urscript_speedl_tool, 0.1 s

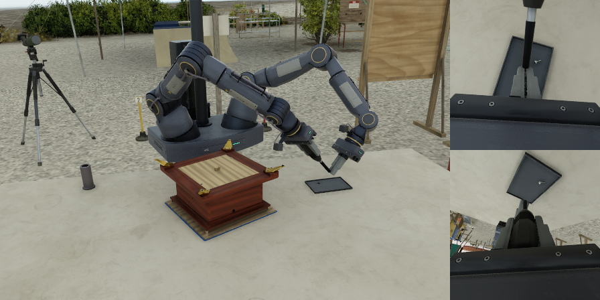R 293 506 1226, 60 76 25, -63 26 74, 31. L 381 600 1263, -60 76 -25, -39 0 92, 1. Base. Camera 659, -1 37 93, 100 3 0

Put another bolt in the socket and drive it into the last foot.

speedl(in_tool([0.000, 0.000, 0.000, 0.00, 0.00, 0.00]), a=5) # right
rq_move(205) # right
speedl(in_tool([0.000, 0.000, 0.000, 0.00, 0.00, 0.00]), a=5) # left
rq_move(234) # left
set_base([0.000, 0.000, 0.00])
